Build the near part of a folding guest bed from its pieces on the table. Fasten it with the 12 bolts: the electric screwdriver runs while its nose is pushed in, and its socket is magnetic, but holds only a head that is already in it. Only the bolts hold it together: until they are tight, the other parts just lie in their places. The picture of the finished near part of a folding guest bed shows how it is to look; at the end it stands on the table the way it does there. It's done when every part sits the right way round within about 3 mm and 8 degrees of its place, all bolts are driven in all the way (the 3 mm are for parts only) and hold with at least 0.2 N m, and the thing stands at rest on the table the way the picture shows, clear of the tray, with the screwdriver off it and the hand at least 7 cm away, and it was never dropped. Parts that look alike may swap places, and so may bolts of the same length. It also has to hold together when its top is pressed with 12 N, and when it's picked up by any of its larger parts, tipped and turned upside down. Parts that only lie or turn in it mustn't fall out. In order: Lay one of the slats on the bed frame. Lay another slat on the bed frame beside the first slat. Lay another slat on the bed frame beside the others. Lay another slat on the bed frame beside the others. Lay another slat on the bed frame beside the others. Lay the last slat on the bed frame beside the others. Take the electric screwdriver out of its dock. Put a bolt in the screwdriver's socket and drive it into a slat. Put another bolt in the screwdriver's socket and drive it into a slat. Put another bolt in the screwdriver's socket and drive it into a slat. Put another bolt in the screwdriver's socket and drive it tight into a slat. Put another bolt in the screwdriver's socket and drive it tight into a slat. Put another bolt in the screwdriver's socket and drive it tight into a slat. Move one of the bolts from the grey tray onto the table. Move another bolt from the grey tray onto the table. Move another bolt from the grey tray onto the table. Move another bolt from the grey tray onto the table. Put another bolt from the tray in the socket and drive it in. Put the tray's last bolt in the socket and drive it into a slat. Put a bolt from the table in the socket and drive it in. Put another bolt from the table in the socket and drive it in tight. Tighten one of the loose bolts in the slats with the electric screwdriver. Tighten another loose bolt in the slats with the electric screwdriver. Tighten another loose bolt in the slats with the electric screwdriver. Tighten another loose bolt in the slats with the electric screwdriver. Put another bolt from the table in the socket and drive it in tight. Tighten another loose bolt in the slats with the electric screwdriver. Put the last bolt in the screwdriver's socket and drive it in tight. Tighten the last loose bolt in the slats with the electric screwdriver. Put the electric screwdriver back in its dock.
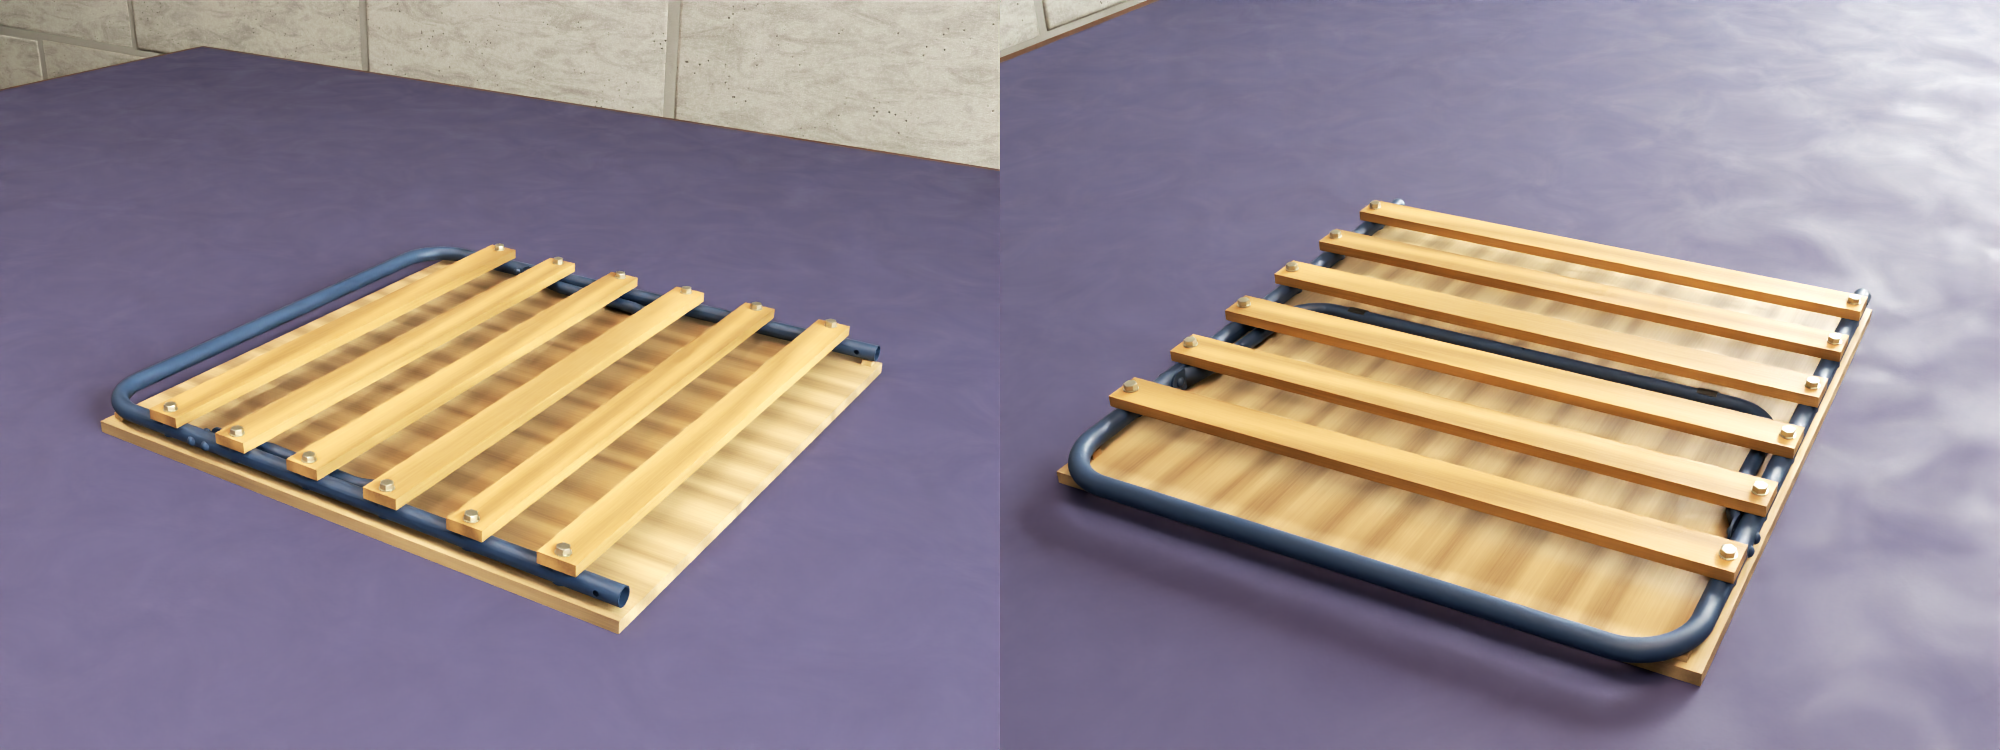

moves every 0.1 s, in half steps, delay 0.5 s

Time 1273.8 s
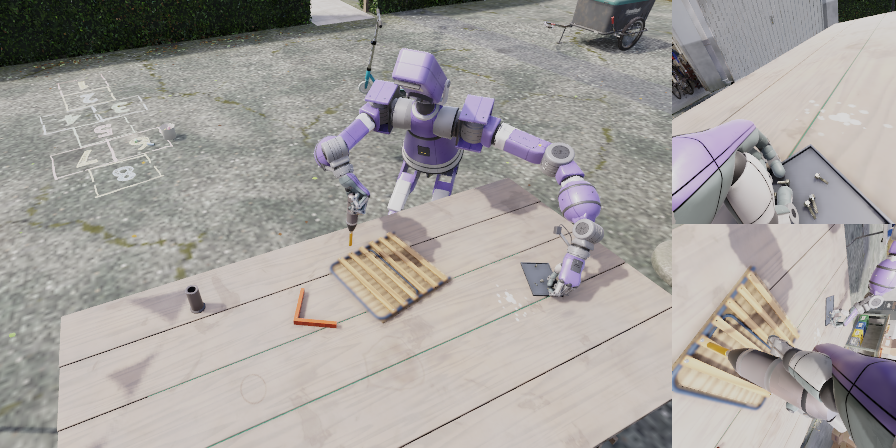C540 R507710504479563425591540508000t570593579i521540586m505539574r488543547e492706597 L670765478470595507525501597004t518467607i518439608m506457574r490460566e689696568

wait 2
Li499499500
hold
L501502502
L501504502
Lt500499500i500501500
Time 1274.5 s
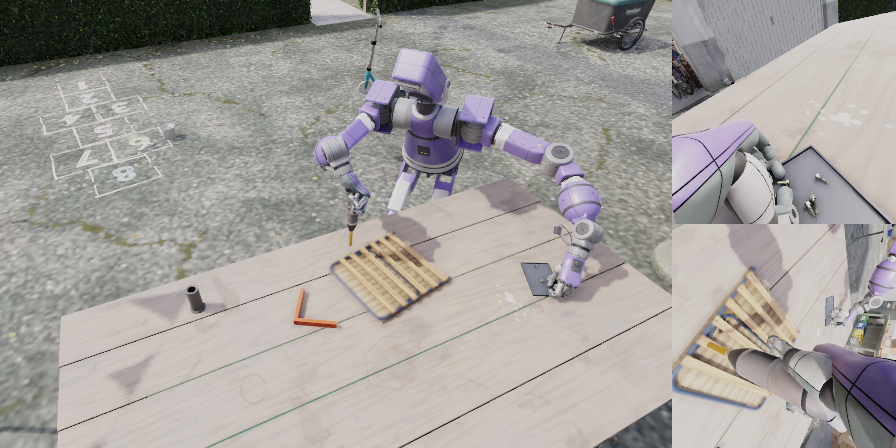C540 R507710504479563425591540508000t570593579i521540586m505539574r488543547e492706597 L670765478470595507525501597005t518467607i518439608m506457574r490460566e689697567

Lt500497499i500503499m500500498r500500499
Lt500495498i501505498m500500497r500500497
L500504500m500500497
Lm500500497r500500497
Lm500500497r500500497
Li500501500m500500497r500500497
Lt500499500i500502500m500500497r500500497
Lm500500497r500499497
